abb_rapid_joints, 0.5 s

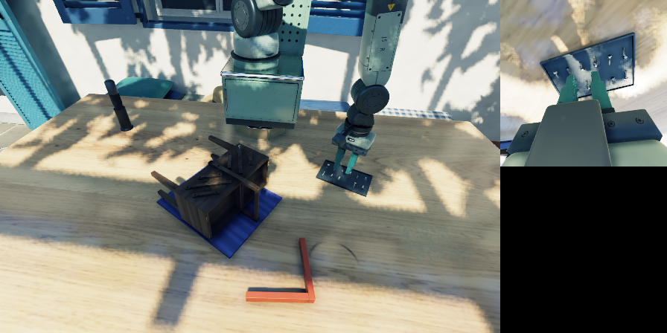R joints -46 52 6 121 -41 9 -60, 249 271 37, 2 0 -100, 50 87 1, 25. Camera 816 60 502, -74 -9 -66, -14 99 1
MoveAbsJ [-45.9,52.0,5.9,121.0,-41.2,8.8,-59.5], vmax, fine, tool0;
g_MoveTo 25.4;

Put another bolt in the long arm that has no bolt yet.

MoveAbsJ [-44.3,53.4,7.2,120.0,-41.6,8.8,-60.6], vmax, fine, tool0;
g_MoveTo 25.7;
